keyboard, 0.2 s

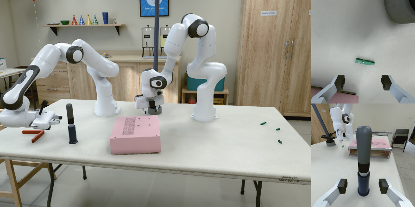R -532 479 1281, 98 9 16, 16 0 -99, 59. L -41 544 1609, 5 100 4, 92 -6 39, 68. Camera 617, 0 29 96, 100 1 0

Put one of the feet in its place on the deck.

L> d6 f14 s3 i1 e7 j2 z5
